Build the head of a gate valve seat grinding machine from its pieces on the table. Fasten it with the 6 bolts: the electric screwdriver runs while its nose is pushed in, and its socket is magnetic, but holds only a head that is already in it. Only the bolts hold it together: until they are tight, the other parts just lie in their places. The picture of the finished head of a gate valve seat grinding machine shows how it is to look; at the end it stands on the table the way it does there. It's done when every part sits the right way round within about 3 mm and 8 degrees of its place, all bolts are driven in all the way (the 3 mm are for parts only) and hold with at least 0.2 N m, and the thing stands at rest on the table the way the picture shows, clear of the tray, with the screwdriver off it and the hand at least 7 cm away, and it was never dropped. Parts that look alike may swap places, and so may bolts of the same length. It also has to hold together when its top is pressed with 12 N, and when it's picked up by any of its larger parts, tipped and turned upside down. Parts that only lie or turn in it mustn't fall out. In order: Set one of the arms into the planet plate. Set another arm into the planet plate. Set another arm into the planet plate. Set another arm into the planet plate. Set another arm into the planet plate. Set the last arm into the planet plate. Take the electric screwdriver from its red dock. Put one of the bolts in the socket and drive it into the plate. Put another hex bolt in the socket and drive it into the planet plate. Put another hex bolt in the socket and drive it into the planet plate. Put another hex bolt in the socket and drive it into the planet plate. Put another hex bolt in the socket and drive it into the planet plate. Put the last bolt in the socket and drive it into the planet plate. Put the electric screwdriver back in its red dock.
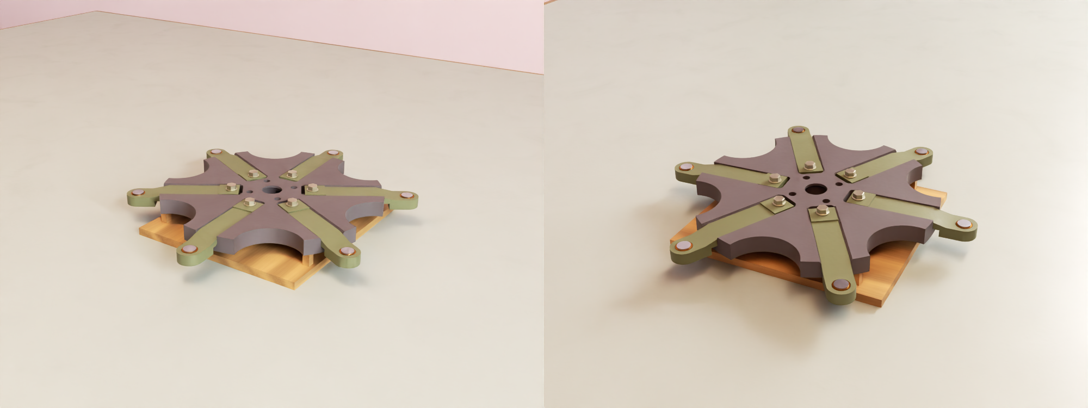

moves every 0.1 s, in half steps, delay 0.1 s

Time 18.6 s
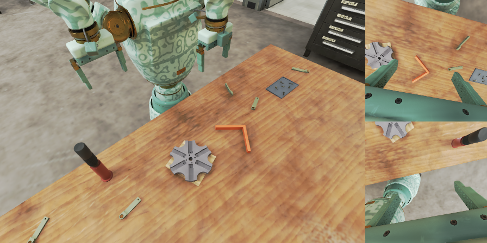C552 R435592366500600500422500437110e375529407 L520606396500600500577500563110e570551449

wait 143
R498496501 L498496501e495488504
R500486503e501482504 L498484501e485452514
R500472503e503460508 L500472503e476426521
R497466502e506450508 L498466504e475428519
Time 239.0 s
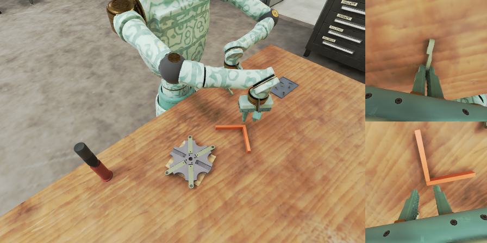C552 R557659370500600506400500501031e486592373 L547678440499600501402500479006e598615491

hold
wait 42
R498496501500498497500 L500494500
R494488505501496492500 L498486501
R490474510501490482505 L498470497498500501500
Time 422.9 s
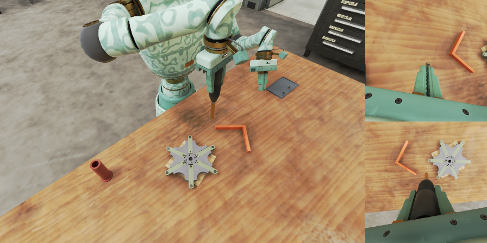C552 R518600358502600498429500430035e445558358 L576653405499578437408475470003e564647500

R504502505 L411482442466514488500
L412482441466512485500
L411484442466510485500e446512495
L409484443468510487500
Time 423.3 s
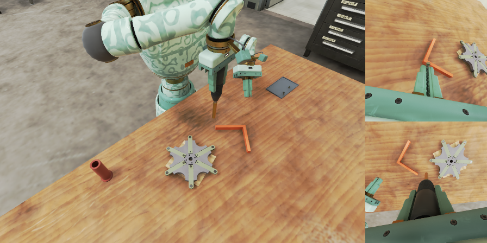C552 R519601359502600498429500430035e446558358 L557649391499561421403479485003e552651498

L409486443466510485500e471506495
L410488445466510485500e488500491
L410490445468508484500e495498484
L413492445468506484500
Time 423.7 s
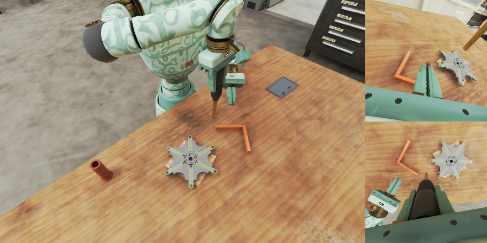C552 R519601359502600498429500430035e446558358 L537646378499540408401487496003e545652496

L422494446469506486500
L431496449475506487500e474494469
L449500456482504489500
L468504464488502494500
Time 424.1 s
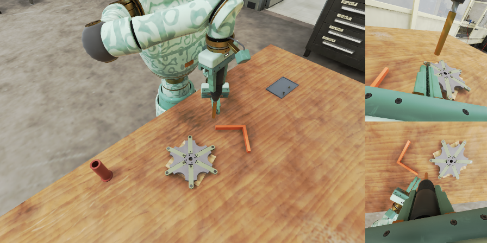C552 R519601359502600498429500430035e446558358 L521644367498521402400498501003e539651490

L485506474
L495504484
L501502492500500500500
hold
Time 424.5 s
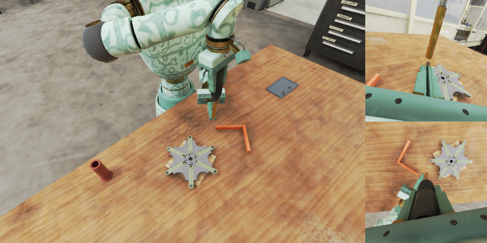C552 R519601359502600498429500430035e446558358 L518645361498517401400500502003e536650485

hold
hold
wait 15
L499498496
L498498491
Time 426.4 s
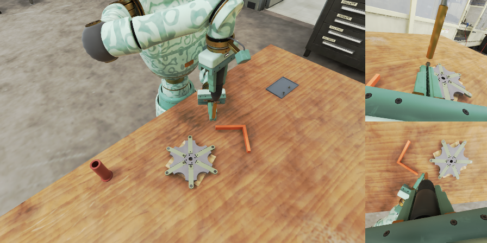C552 R519601359502600498429500430035e446558358 L519645361498517401400500502003e536650485

L500498490
L500498490
L499494496
L500490500
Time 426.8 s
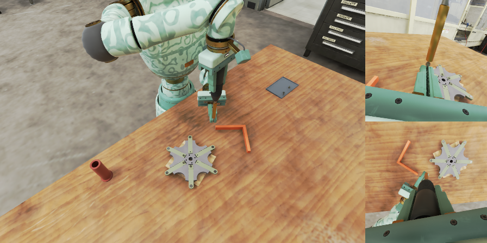C552 R519601359502600498429500430035e446558358 L519645358498517401400500502003e536649482

L498488501
L498488501
L498488501
L500486500
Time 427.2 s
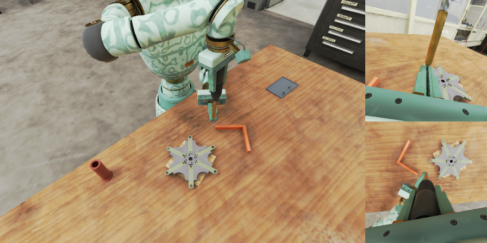C552 R519600359502600498429500430035e446558358 L518643359498518402400500502003e536649482

L500484500
L498482501
L498484501
L498486501
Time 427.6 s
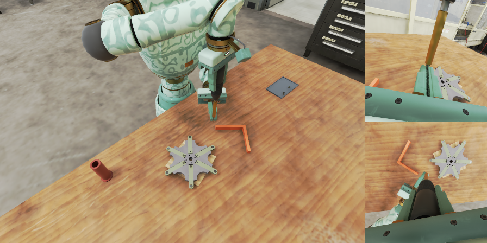C552 R519600359502600498429500430035e446558358 L518641358498518402400500502003e537648481

hold
hold
L500498503
L500504503
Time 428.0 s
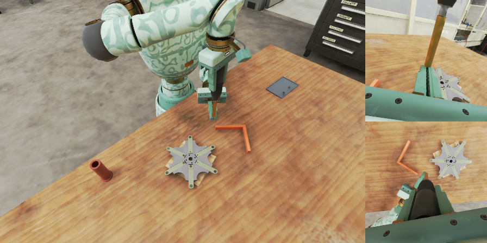C552 R519600359502600498429500430035e447558358 L518640358498518402400500502003e537648481

hold
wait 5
L500498500
hold
hold
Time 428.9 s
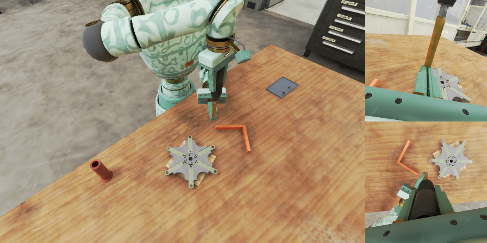C552 R519601359502600498429500430035e446558358 L518641358498517402400500502002e537648481

hold
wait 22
L498498501500500500514
L498500501500500500513
L500502500
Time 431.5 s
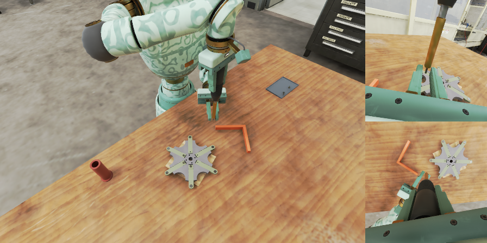C552 R519601359502600498429500430035e446558358 L518641358498517401400500502016e537648481

hold
L500500503
L501498512
L501498522
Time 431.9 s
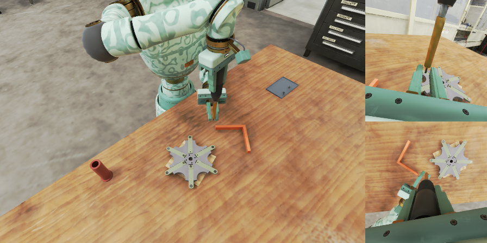C552 R519601359502600498429500430035e446558358 L518642359498517402400500502015e537648481

R495502494 L513496533502498503500
R488510481 L529494541504498509500
R478524464 L551490541509496518500e534508532
R469536449 L572488538514494525505
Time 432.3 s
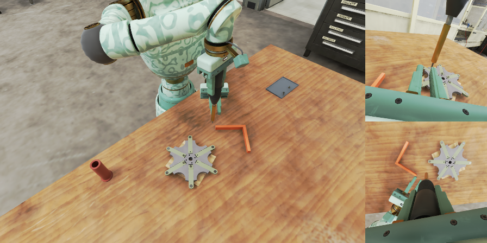C552 R517603356503600498429500430035e445559358 L523641366498520402400495501015e540650487

R460546435 L585488533517492530500
R453550425 L596486527521490534500e552492509
R453552425 L601486527522488536500
R458552434 L599488528522486539500
